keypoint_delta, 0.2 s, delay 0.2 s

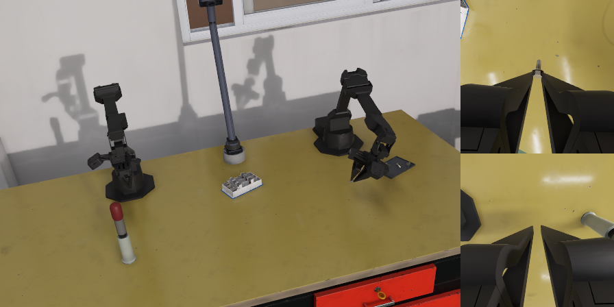R -453 906 1457, 0 100 0, 27 0 -96, 9. L 349 989 1498, -49 86 15, 86 51 -9, 10. Camera 1095, -5 49 87, 99 10 0

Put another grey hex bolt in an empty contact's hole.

R500500500 L408495485488494497509503508
